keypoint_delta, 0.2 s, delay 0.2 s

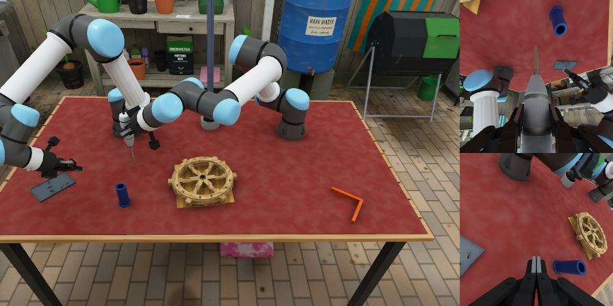R -547 853 874, 51 71 48, 86 -47 -21, 0. L -323 674 884, -61 65 45, -60 -1 -80, 37. Camera 1001, 2 65 76, 100 -4 0

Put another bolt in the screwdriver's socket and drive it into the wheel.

R467497516473522487501517473 L500499500506500508494500492
